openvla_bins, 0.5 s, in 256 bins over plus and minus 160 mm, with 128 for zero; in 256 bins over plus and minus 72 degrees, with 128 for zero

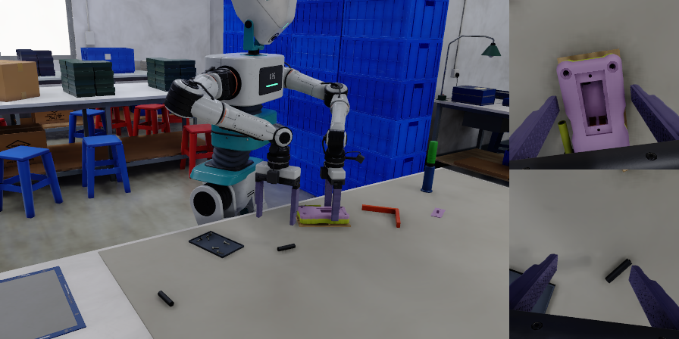R 66 146 1359, -3 95 30, 89 16 -43, 102. L 268 145 1534, -1 95 31, 5 31 -95, 102. Base. Camera 1401, 3 -95 -31

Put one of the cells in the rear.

128 128 128 128 128 128 203 129 106 121 128 128 128 203 128 128 128
